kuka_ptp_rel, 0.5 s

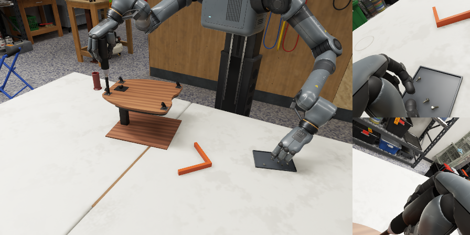R joints 50 29 -34 89 20 -88 54, 706 -141 1098, 7 0 -100, 97 -23 7, 17, tips 9 28 122, 25 63 124, 6 61 124, -14 43 56. L joints -23 48 5 98 71 -45 -16, 405 472 794, -5 -22 -97, -100 9 3, 0, tips 17 -35 107, 25 -58 108, 6 -44 75, -13 -40 66. Torso joints 740. Base. Camera 1197 638 1406, -64 -55 -54, -66 75 2

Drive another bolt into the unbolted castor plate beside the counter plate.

R: PTP_REL {A1 -0.40, A2 -0.03, A3 -0.15, A4 0.03, A5 -0.25, A6 0.35, A7 0.13}
R: GRIP(2.2)
R: SET_thumb({thumb_x -0.8, thumb_y -0.1, thumb_z -0.9})
